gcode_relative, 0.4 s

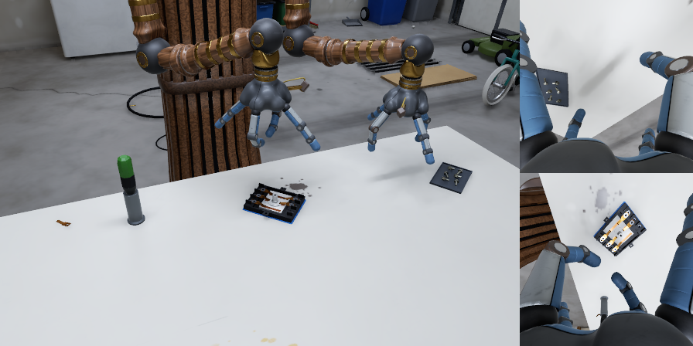R 448 11 192, 1 0 -100, 68 -73 1, 34, tips 0 -27 163, 146 0 158, 0 27 163, -146 0 158. L 488 431 129, 0 0 -100, 0 -100 0, 151, tips 0 88 179, 145 0 158, 0 -82 179, -145 0 159. Base. Camera 1364 -362 745, -77 30 -56, 36 93 1

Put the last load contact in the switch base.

T1 G91 G1 X0.2 Y-1.5 Z6.1 A0.0 B0.0 C0.0 S33.7
T2 G91 G1 X0.0 Y0.0 Z0.0 A0.0 B0.0 C0.0 S122.0
T2 M100 (thumb) 0.0 -9.7 0.0
T2 M100 (middle) 0.0 13.8 -0.1
